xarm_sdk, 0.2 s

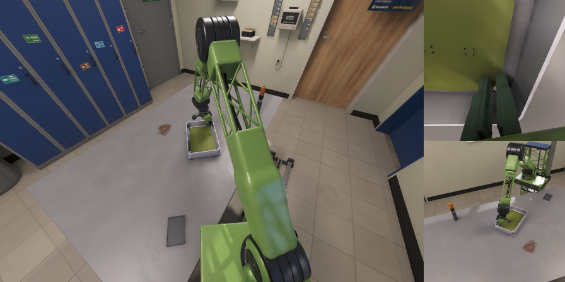R 874 157 22, 9 -18 -98, 90 43 0, 8. Base. Head -4 46. Camera 20 189 745, 69 -5 -72, -7 -100 0
arm.set_servo_cartesian([874.1, 157.2, 22.2, 179.9, 11.8, 115.3])
arm.set_gripper_position(66)
base.move(0.0, 0.0, 0.0)
head.move(-4.0, 46.0)

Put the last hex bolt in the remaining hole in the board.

arm.set_servo_cartesian([874.0, 157.3, 22.0, 179.9, 11.7, 115.3])
arm.set_gripper_position(182)
